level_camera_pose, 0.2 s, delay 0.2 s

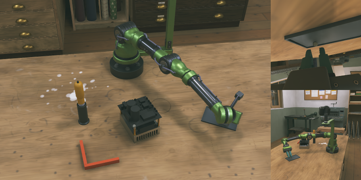R 409 1033 1023, 39 64 66, -86 -1 51, 18. Camera 1070, 0 66 75, 100 0 0
R602758506539564566414499551018

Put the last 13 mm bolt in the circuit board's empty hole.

R602761506538564567413499550018
